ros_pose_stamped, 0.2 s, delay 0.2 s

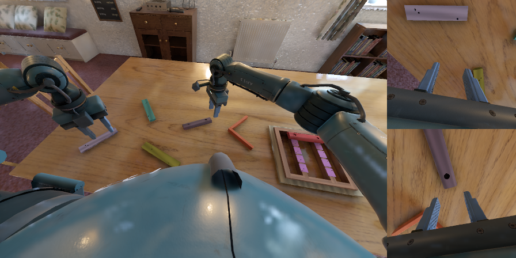R 541 -2 64, 0 0 -100, 90 44 0, 46. L 301 369 132, 0 0 -100, 66 -75 0, 46. Base. Camera 102 13 489, 59 11 -80, 18 -98 0
right_pose: {position: {x: 0.5405, y: -0.0022, z: 0.0642}, orientation: {x: 0.527, y: 0.850, z: -0.002, w: 0.001}}
right_gripper: {position: 0.0463}
left_pose: {position: {x: 0.3011, y: 0.3689, z: 0.1317}, orientation: {x: -0.935, y: -0.356, z: 0.000, w: 0.001}}
left_gripper: {position: 0.0456}
base: {forward: 0.0000, left: 0.0000, turn_left: 0.000}

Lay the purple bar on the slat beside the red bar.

right_pose: {position: {x: 0.5408, y: 0.0023, z: 0.0646}, orientation: {x: 0.505, y: 0.863, z: -0.002, w: -0.001}}
left_pose: {position: {x: 0.3011, y: 0.3688, z: 0.1318}, orientation: {x: -0.935, y: -0.356, z: 0.000, w: 0.001}}
base: {forward: 0.0000, left: -0.0001, turn_left: 0.000}
